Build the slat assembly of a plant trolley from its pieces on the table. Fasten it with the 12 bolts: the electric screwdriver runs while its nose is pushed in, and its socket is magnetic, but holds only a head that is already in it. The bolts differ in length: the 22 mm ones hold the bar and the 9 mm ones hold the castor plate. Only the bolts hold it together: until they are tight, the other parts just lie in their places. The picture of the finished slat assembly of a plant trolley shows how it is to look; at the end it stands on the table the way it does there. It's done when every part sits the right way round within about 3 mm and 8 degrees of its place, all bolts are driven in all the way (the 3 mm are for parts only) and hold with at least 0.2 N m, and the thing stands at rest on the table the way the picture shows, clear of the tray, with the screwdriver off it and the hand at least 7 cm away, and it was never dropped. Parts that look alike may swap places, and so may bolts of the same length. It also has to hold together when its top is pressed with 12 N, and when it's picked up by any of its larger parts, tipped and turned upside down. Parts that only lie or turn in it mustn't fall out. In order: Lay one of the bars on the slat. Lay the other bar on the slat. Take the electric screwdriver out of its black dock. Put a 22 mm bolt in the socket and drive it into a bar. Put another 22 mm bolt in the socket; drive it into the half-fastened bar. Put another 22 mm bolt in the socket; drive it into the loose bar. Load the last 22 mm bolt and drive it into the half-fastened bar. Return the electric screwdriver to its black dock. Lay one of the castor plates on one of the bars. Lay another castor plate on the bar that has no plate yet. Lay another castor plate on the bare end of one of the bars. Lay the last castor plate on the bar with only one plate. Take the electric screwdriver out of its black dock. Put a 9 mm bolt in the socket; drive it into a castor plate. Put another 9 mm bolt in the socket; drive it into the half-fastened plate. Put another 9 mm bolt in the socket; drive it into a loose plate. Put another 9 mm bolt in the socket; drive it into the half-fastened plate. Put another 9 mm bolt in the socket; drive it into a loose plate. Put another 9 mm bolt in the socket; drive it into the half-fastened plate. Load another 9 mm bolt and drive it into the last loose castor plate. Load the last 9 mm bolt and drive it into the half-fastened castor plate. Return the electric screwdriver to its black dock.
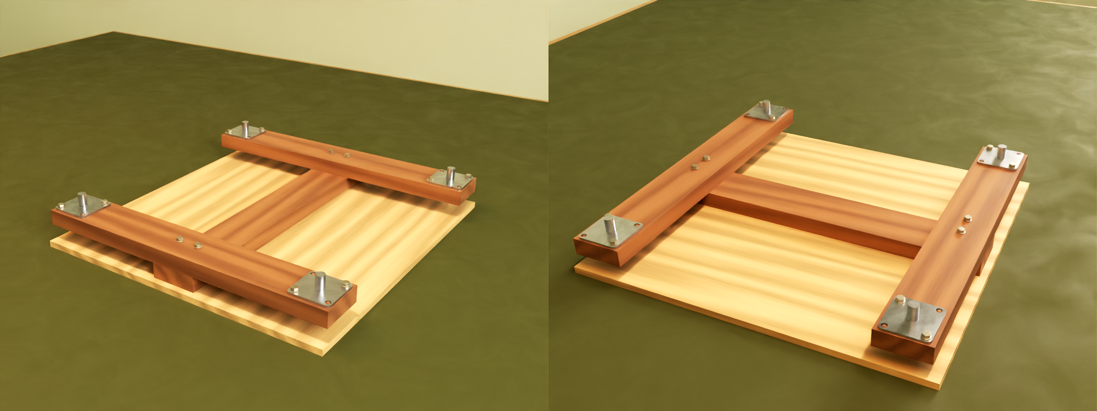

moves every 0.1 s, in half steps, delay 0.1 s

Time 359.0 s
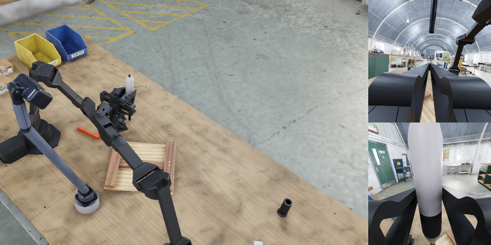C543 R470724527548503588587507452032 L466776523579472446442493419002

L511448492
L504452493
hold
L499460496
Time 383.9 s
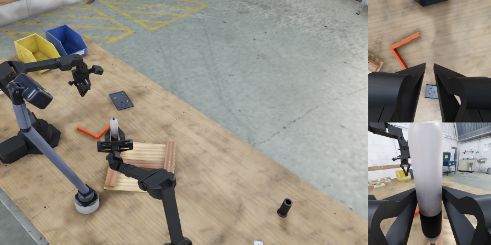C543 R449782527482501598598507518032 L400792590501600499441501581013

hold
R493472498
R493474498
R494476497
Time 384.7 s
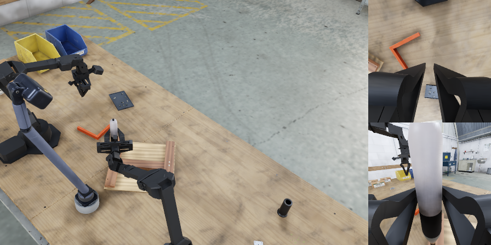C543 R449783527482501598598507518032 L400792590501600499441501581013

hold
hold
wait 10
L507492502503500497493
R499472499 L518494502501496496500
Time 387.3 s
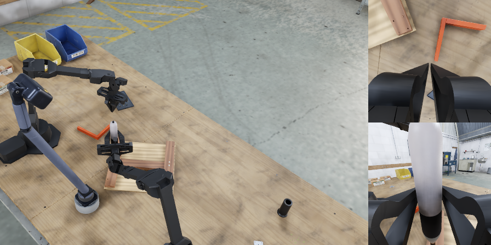C543 R449787528482501598598507518032 L441803575501600499406501533003

R504516501496502499500 L605546404500460494500
L592548406500462494500
R504516501 L575552414499468496500
L557558429500476497500
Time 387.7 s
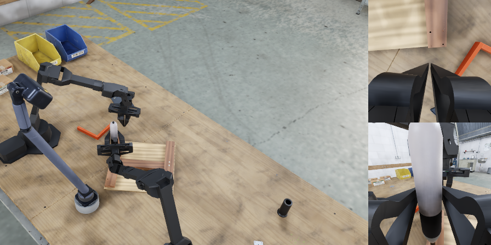C543 R449787528482501598598507518032 L458815558501600499400501506003

L539562448500482497500
L526562469
R503516503 L520554486
L513546496
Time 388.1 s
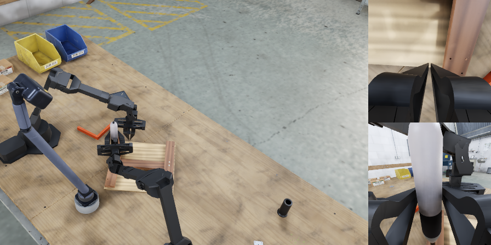C543 R449787528482501598598507518032 L464826550501600499400500496003

R504516501 L507536499
R503516500 L501526499500498500500
L500518497
L497512497499500501500
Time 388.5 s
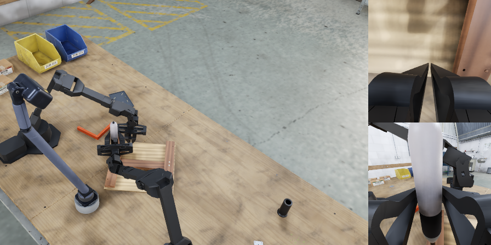C543 R449787528482501598598507518032 L464833550500600499400500495003

L497508497
L496510499499500501500
hold
R501516499
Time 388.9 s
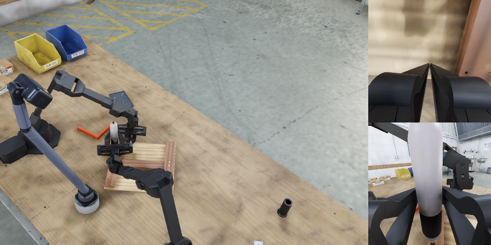C543 R449787528482501598598507518032 L464834550500600498400500495002

hold
R503516497
hold
R503516500
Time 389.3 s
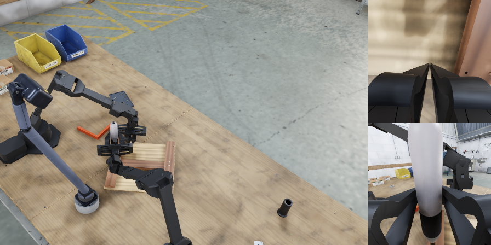C543 R449788528482501598598507518032 L464834550500600498400500495002

hold
hold
hold
R503518500
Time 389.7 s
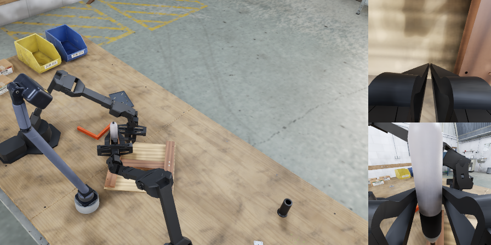C543 R449788528482501598598507518032 L464834550500600498400500495002

hold
hold
hold
R503518500
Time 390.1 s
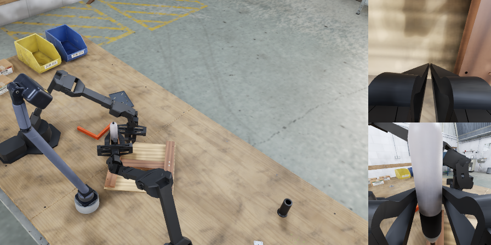C543 R449788528482501598598507518032 L464834550500600498400500495002

hold
hold
hold
hold
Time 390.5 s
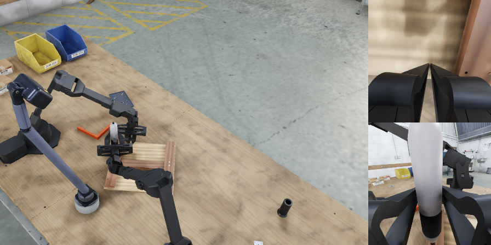C543 R449788528482501598598507518032 L464834550500600498400500495002

hold
R504516501
hold
R501516501
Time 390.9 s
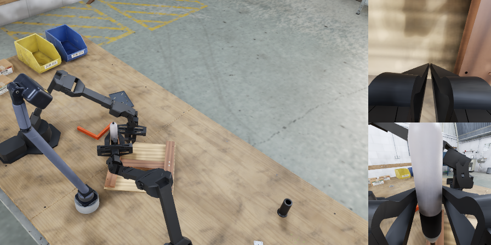C543 R449788528482501598598506518032 L464834550500600498400500495002

hold
hold
hold
R503516500
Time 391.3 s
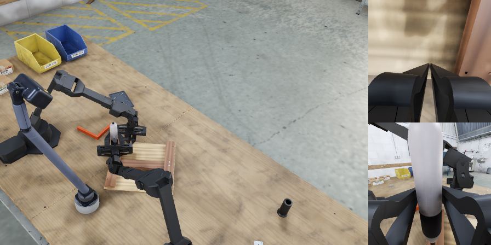C543 R449788528482501598598506518032 L464834550500600498400500495002

hold
hold
hold
hold
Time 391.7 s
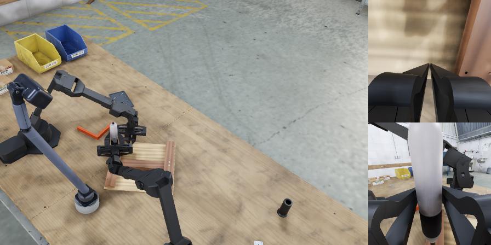C543 R449788528482501598598506518032 L464834550500600498400500495002

hold
R503516500
hold
R503518500
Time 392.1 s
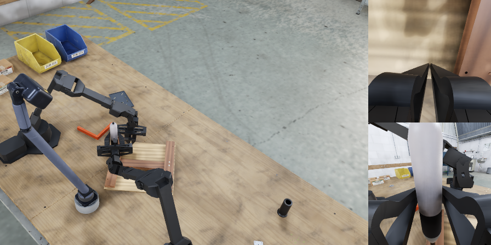C543 R449789528482501598598506518032 L464834550500600498400500495002

hold
R504518499
hold
hold
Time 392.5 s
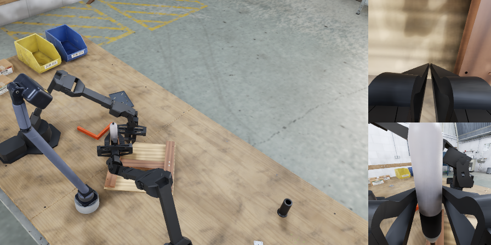C543 R449789528482501598598506518032 L464834550500600498400500495002

hold
R504516499
hold
hold
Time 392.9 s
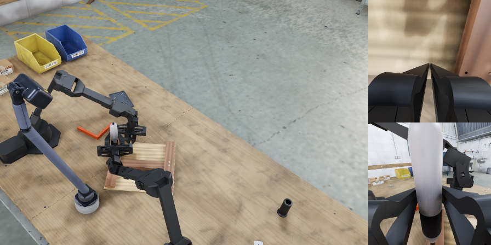C543 R449789528482501598598506518032 L464834550500600498400500495002

R503506500497500500500
R506482500501500501500
R504462501504500504500
R503450503507500507500
R503452506
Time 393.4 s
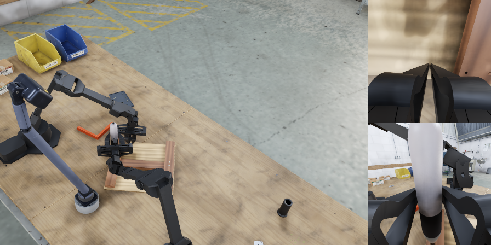C543 R449788528482501598598506518032 L464834550500600498400500495002

R500466508507500504500
R500482508503500503500
R500502506500500500500
R500518503499500499500
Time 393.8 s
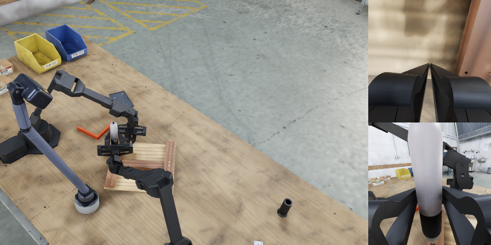C543 R449788528482501598598507518032 L464834550500600498400500495002

R501524501496500499500
R503524500
hold
hold
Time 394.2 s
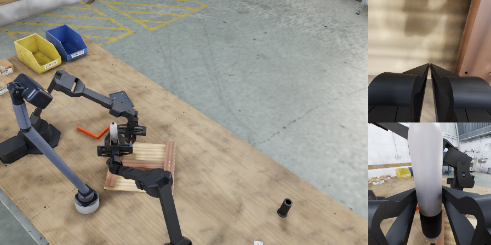C543 R448789528482501598598506518032 L464834550500600498400500495002

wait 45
R503520500
R501514501
R501500501499500501500 L494510500
R503474500504502504500
R503450500508502506500
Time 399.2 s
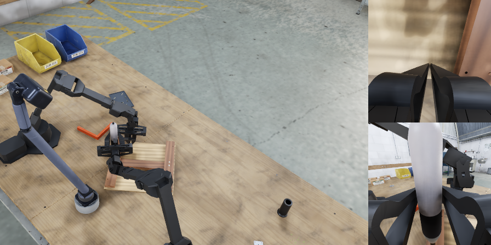C543 R449789528482501598598506518032 L464834550501600498400500495002

R503434500511502509500
R503426500513500510500
R503418500515500510500
R503408500
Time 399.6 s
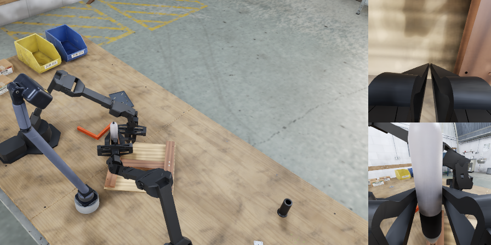C543 R449788528482500598598507518032 L464834550501600498400500495002

R503394500517500512500
R501380501520500512500
R503366500518500510500
R503368497 L497508500
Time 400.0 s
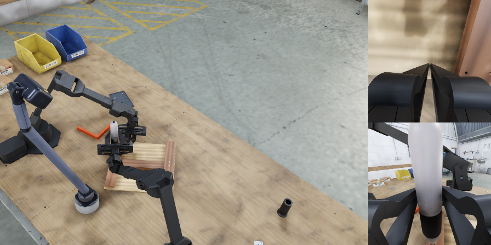C543 R449784528482498598598508518032 L464834550501600498400500495002

R503366489513500507500 L499502499500500500500
R506366477510498507500 L503490500500500497500
R515376461507498504500 L508470500500500494500
R524392444507498504500 L514450500500500492500
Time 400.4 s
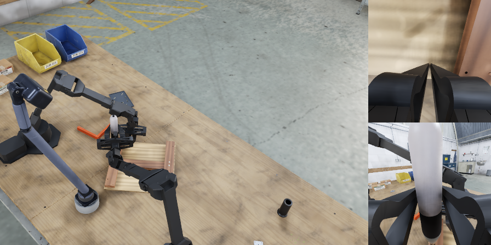C543 R449776527482499598598507518032 L464834550501600498400500495003

R532414433 L516428502
R537430434507500504500 L520408503500500489500
R531438445 L521400505
R523442461 L517408503
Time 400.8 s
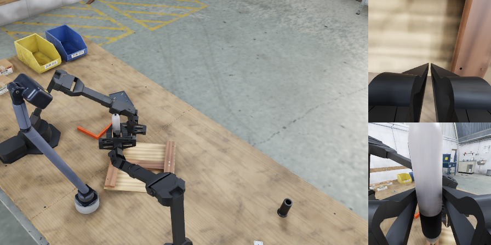C543 R453768519481500598598506519032 L464830550500600498400499495003

R515446475 L516420502
L514434503
hold
hold
